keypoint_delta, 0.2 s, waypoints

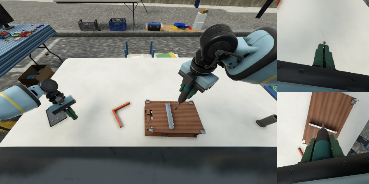R 201 329 258, 1 100 2, 50 1 -87, 33. L -370 542 242, 41 82 -40, -75 5 -66, 2. Base. Camera 612, 0 78 62, 100 0 0

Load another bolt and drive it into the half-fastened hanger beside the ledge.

R454496476517500470484500526 L539508492521473475526473482 B500500500
